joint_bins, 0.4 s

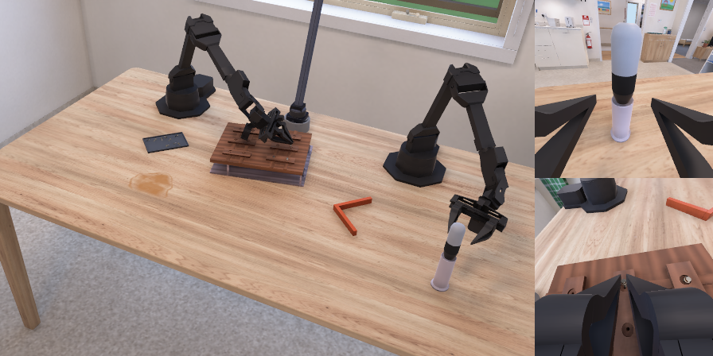R joints 60 27 92 58 42 -78, 239 64 91, -24 71 -67, 97 21 -12, 6. L joints -42 17 113 97 55 52, 525 666 142, 92 -27 -29, -28 -96 0, 62. Camera 1721 614 1085, -74 -31 -59, -42 91 4

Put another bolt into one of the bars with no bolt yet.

128 129 129 129 128 127 0 128 128 128 128 128 128 241
